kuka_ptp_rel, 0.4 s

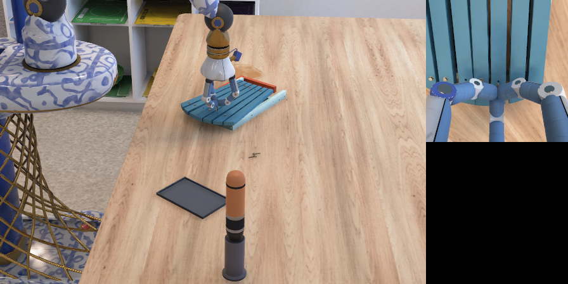R joints 15 42 10 102 -8 38 61, 522 -53 59, -2 4 -100, 46 -88 -5, 0, tips 0 -8 133, 7 4 133, -7 3 132. Torso joints 522. Base. Camera 632 -1795 903, -6 87 -48, 100 7 0

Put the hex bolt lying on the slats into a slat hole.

PTP_REL {A1 0.11, A2 0.66, A3 0.13, A4 -0.41, A5 0.15, A6 -0.04, A7 -0.24}
GRIP(0.1)
